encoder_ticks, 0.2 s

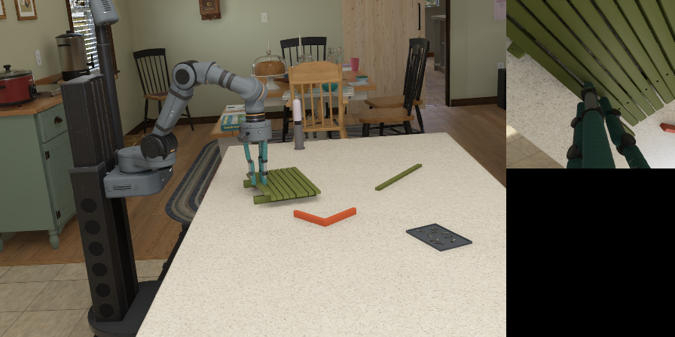R joints 39 -22 24 89 -26 77 -143, 542 -231 58, 0 -8 -100, 96 27 -2, 27. Torso joints 547. Base. Camera 723 -2123 631, -10 96 -27, 99 8 -8
2496,1792,2320,3066,1750,2927,425,27,547,0,0,2048

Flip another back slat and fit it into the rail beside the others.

2497,1792,2321,3069,1752,2923,427,0,547,0,0,2048
